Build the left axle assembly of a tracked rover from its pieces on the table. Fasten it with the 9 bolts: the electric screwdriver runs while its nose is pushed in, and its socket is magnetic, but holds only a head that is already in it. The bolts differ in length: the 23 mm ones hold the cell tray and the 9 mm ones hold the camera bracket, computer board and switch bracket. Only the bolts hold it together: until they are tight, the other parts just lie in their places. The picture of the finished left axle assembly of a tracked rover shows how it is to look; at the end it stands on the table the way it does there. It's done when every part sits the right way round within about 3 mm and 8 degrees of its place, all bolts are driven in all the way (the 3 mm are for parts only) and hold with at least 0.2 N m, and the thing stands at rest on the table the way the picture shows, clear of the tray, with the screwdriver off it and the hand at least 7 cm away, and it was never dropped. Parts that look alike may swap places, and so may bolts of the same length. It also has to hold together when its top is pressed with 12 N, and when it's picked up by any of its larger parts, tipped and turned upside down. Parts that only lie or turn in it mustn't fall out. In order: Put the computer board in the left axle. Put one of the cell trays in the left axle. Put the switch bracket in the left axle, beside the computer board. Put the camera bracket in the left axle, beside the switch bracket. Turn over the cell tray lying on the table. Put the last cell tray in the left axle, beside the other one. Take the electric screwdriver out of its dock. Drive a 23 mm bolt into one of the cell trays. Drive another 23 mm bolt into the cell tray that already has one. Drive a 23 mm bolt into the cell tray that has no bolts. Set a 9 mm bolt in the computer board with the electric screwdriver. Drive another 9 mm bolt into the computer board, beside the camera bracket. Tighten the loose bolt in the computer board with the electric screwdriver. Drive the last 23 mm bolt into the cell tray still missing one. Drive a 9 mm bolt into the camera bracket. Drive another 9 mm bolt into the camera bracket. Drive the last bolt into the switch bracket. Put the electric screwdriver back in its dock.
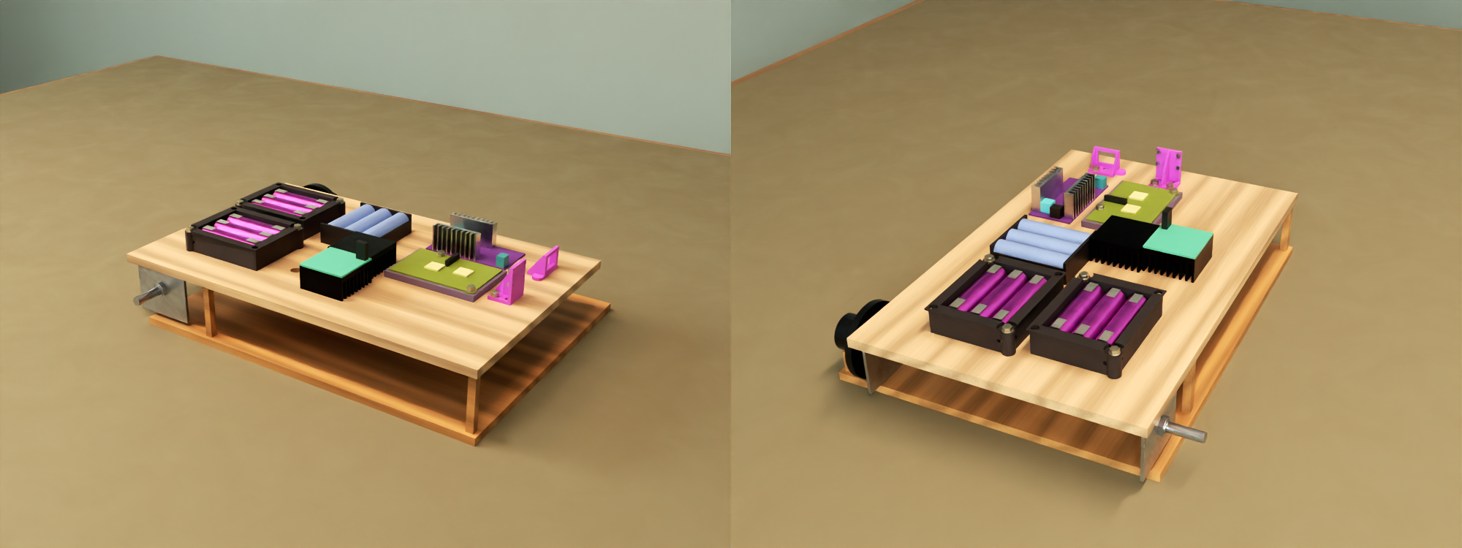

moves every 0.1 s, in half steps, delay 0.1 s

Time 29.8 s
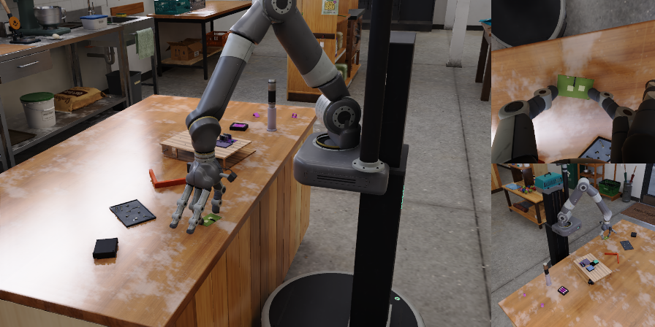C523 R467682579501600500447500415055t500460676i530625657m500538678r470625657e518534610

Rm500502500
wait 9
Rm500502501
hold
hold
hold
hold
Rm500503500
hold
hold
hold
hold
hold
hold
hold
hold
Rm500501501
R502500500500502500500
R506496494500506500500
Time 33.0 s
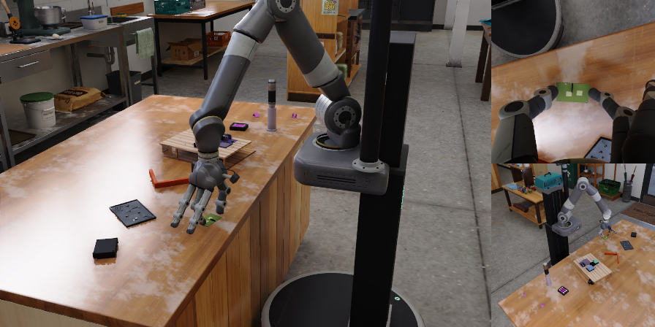C523 R470681576500600500440500420056t500460676i530625657m500539678r470625657e520533608

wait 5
Rt500499500
hold
hold
Rt500503500m500497501
Rt500505500m500495500
hold
Rt500505500m500495500
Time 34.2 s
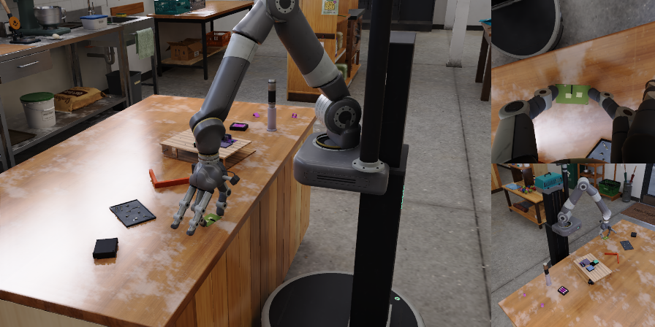C523 R470682575500600500440500420053t500461676i530625657m500538678r470625657e519533608

Rt500505500m500495500
Rt500505500m500495500
Rt500505500m500495500
R500502500t500502499m500497499
Rt500504498i500495505m500493498r500495505
Ri500493506r500493506
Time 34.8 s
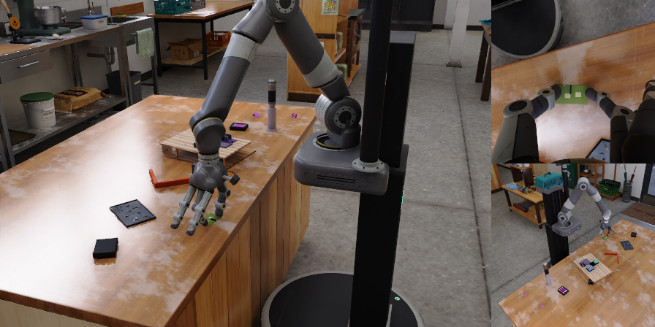C523 R470682576500600500440500420044t500466676i530625657m500533678r470625657e520533608

Rt500504499i500493506r500493506
Ri500493506r500493506
Ri500493505r500493505
Ri500495503r500495503
hold
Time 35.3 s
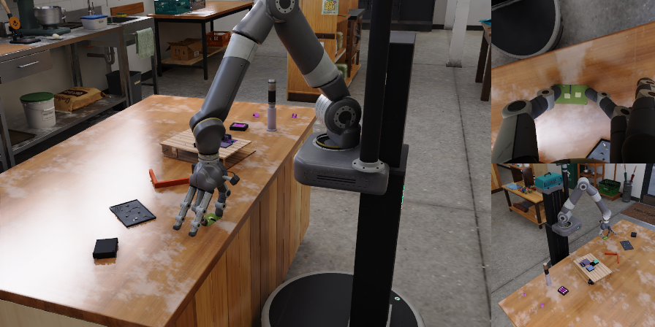C523 R470682575500600500440500420044t500465676i530615665m500533678r470615665e519533608

Ri500496503r500496503
Ri500494504r500494504
hold
Ri500498501r500498501
Ri500498501r500498501
hold
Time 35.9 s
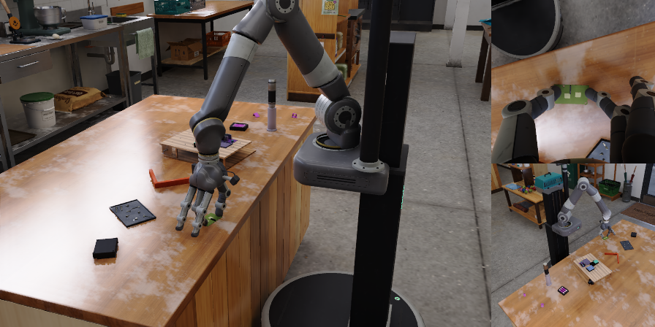C523 R470682575500600500440500420044t500465676i530605671m500533678r470605671e519533608

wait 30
R500500500
R500496500
R500488500500502500500
R500476502500504500500
R500466508500508500500
R501462518500518500500
R501464528500526500500
